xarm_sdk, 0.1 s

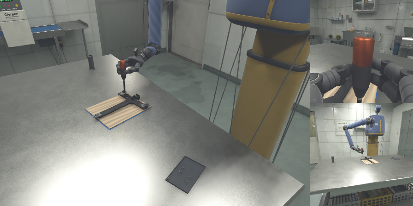R 574 -510 171, 89 45 -8, 45 -89 1, 26, tips 0 -25 176, 15 23 178, -15 23 177. Base. Camera 1064 524 669, -48 -69 -54, -82 57 0
arm.set_servo_cartesian([573.6, -509.9, 171.1, 172.4, -85.3, 34.5])
arm.set_gripper_position(143)
arm.move_thumb(0.0, -25.4, 175.8)
arm.move_index(15.2, 22.5, 177.7)
arm.move_middle(-15.2, 23.1, 177.3)
base.move(0.0, 0.0, 0.0)

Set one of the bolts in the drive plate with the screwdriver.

arm.set_servo_cartesian([571.7, -512.4, 174.9, 171.6, -84.9, 35.4])
arm.set_gripper_position(62)
arm.move_thumb(0.0, -6.6, 168.8)
arm.move_index(15.2, 8.1, 172.0)
arm.move_middle(-15.2, 7.9, 171.8)
